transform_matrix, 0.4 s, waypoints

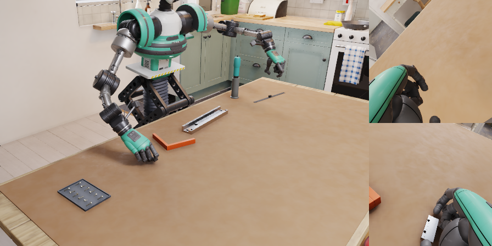R 483 -540 3, 0 32 -95, 100 0 0, 30, tips 16 16 107, 16 78 108, 6 44 74, -10 40 66, -22 39 59. L 518 333 142, 0 0 -100, -97 25 0, 29, tips 16 -17 107, 16 -77 108, 7 -44 74, -10 -40 66, -21 -39 60. Base. Camera 1334 -1307 658, -60 69 -41, 75 66 1
right matrix: -0.001 1.000 -0.002 0.483 0.947 0.002 0.323 -0.540 0.323 -0.002 -0.947 0.003; gripper: 0.030; thumb: 0.016 0.016 0.107; index: 0.016 0.078 0.108; middle: 0.006 0.044 0.074; ring: -0.010 0.040 0.066; little: -0.022 0.039 0.059
left matrix: -0.248 -0.969 0.000 0.518 -0.969 0.248 -0.004 0.333 0.004 -0.001 -1.000 0.142; gripper: 0.029; thumb: 0.016 -0.017 0.107; index: 0.016 -0.077 0.108; middle: 0.007 -0.044 0.074; ring: -0.010 -0.040 0.066; little: -0.021 -0.039 0.060
base: 0.000 0.000 0.000

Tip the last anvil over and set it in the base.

right matrix: -0.001 1.000 -0.002 0.483 0.947 0.001 0.322 -0.541 0.322 -0.001 -0.947 -0.003; thumb: 0.017 0.016 0.107; index: 0.016 0.077 0.108; ring: -0.010 0.041 0.066
left index: 0.017 -0.077 0.108; middle: 0.006 -0.044 0.074; little: -0.021 -0.040 0.060
